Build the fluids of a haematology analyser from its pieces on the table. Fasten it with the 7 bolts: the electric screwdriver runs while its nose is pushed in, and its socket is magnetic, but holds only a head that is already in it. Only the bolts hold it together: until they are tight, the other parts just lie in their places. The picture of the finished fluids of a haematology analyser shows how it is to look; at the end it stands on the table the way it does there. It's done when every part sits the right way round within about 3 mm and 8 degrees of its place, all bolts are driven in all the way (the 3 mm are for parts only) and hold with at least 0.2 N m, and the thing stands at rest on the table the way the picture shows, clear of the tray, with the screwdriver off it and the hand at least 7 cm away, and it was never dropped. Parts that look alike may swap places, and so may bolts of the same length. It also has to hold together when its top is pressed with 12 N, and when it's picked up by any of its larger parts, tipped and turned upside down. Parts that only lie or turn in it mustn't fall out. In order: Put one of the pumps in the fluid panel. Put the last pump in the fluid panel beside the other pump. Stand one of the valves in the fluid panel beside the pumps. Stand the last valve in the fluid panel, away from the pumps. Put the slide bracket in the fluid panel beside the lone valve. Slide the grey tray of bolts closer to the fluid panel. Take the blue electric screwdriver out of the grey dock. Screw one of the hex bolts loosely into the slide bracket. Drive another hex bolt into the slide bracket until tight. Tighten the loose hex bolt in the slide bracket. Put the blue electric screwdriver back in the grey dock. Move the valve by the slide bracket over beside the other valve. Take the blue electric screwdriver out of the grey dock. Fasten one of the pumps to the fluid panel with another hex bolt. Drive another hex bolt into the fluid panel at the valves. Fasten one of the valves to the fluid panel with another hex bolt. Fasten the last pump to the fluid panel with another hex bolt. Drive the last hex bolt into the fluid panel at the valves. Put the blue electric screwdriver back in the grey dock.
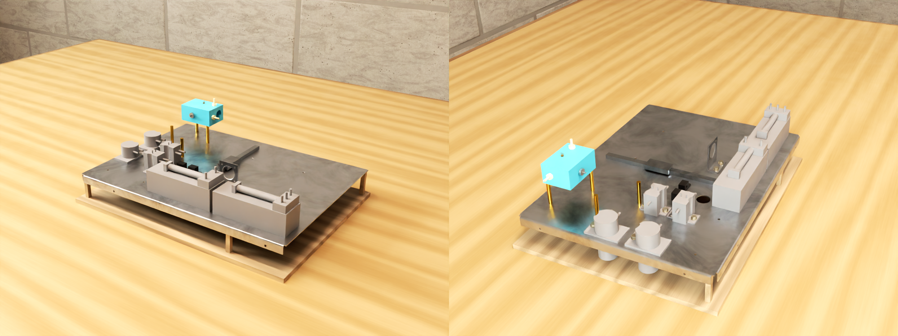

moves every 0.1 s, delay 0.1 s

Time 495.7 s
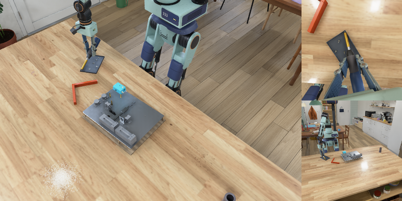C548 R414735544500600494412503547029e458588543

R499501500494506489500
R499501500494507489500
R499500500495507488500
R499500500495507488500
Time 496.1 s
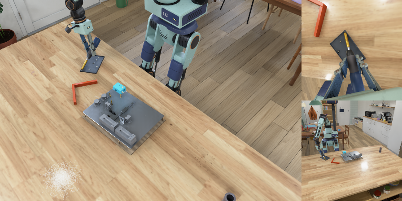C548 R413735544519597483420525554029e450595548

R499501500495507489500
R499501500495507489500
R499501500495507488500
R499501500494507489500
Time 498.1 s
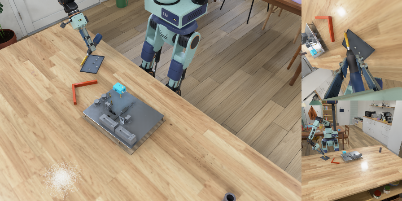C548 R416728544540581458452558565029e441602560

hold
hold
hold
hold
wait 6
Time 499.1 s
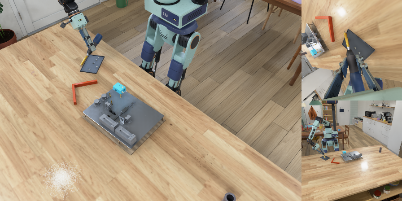C548 R416728544540581458452558565029e441602561

hold
hold
hold
hold
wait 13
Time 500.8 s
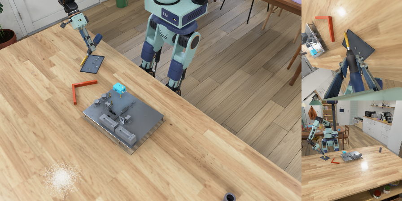C548 R416728544540581458452558565029e441602561

hold
hold
hold
hold
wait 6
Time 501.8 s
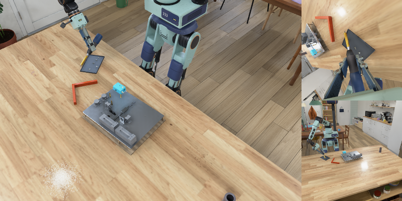C548 R416728544540581458452558565029e441602561

hold
hold
hold
hold
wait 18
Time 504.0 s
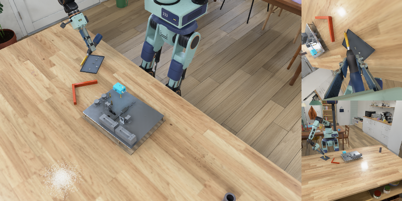C548 R416728544540581458452558565029e441602561

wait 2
R501498499501501500500
R502495497501503499500
R504490492501506498500
R507483485501509496500
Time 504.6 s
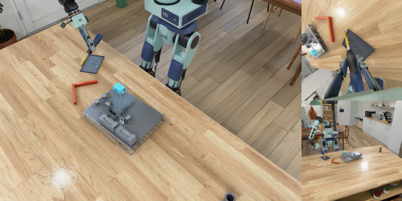C548 R417727543540581457454558568029e442600560

R510477477501512494500
R513474468502516492500
R514475463502518491500
R516477460501517490500
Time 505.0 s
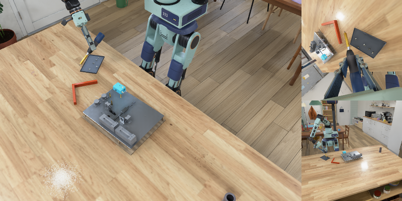C548 R420719534538579452472559576029e447593557

R517478459501516490500
R516479458501515491500
R516480457501515491500
R516482458500514491500
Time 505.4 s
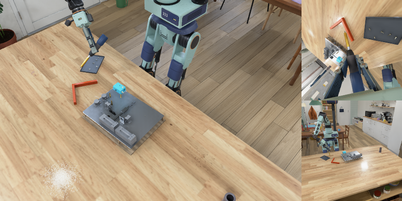C548 R429708513535575444503559581029e458584550

R516483457500514491500
R516484457501513491500
R517483455500513490500
R517484455500513490500
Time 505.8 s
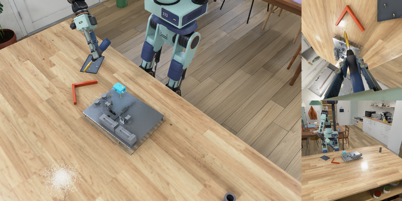C548 R436701494533571438528555579029e465579545

R517485455500512490500
R517486456500512490500
R516487457500513490500
R517488457500513490500
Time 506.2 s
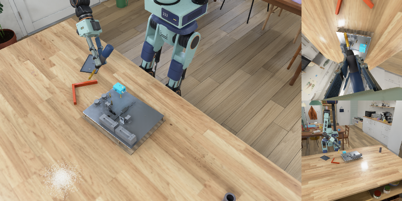C548 R444695474531567433551548571029e471577540

R519490456499512489500
R520491454499512488500
R519492454499513488500
R518493454499513488500
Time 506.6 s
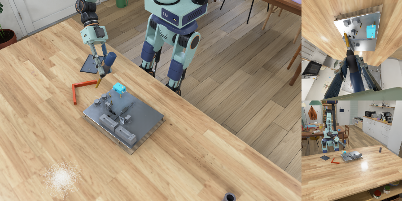C548 R452691455529562427571537560029e476577535

R519495454499514486500
R519497455499514485500
R519501455499515483500
R517506458498516482500
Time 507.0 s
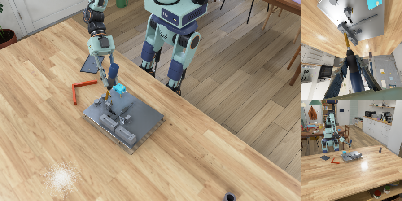C548 R461690435526556421588520543029e478581528

R513513465498514483500
R507521478499509488500
R503525489499505493500
R501524497
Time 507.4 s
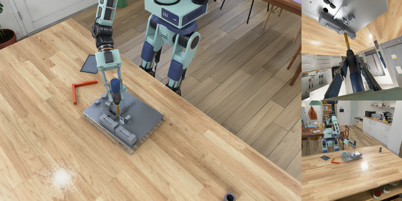C548 R466697421524549416596499527029e475591521

R500519500
R500514501
R500508501
R500503501
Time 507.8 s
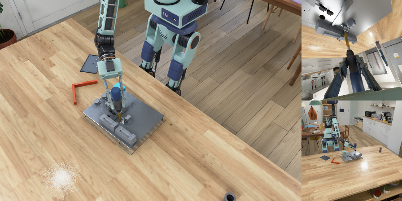C548 R466705421523549416597498526029e474596519

hold
hold
hold
hold
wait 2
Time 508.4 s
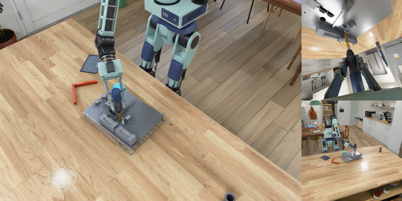C548 R466705421523549416597499526029e474596519

hold
hold
hold
hold
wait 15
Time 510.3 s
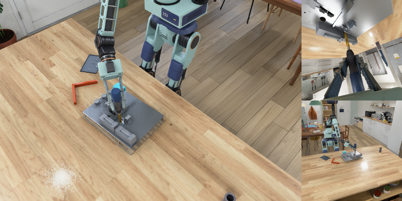C548 R466705421523549416597499526029e474596519

hold
hold
hold
hold
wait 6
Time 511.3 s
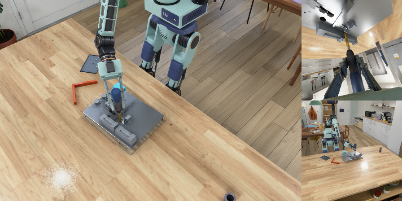C548 R466705421523549416597499526029e474596519

hold
hold
hold
hold
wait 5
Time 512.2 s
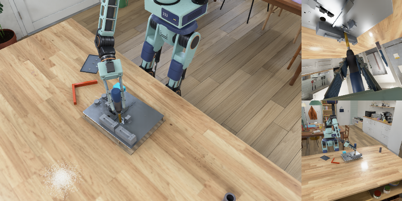C548 R466705421523549416597499526029e474596519

hold
hold
hold
hold
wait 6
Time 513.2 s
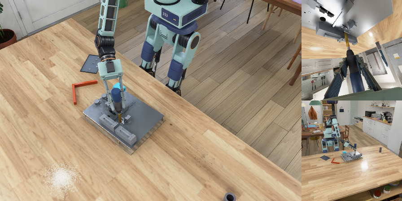C548 R466705421523549416597499526029e474596519

hold
hold
hold
hold
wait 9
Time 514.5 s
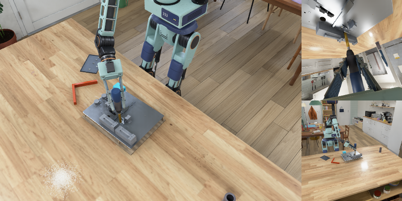C548 R466705421523549416597499526029e474596519

hold
hold
hold
hold
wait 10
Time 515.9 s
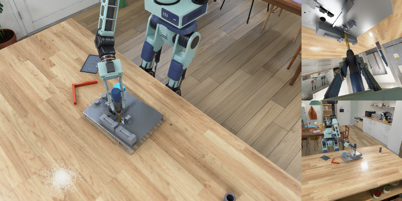C548 R466705421523549416597499526029e474596519

hold
hold
hold
hold
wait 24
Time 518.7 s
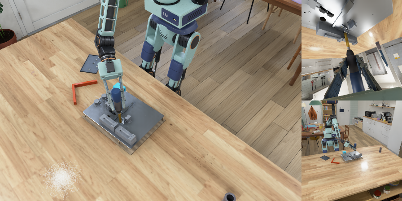C548 R466705421523549416597499526029e474596519

hold
hold
hold
hold
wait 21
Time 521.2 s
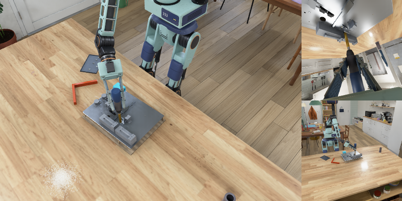C548 R466705421523549416597499526029e474596519

hold
hold
hold
hold
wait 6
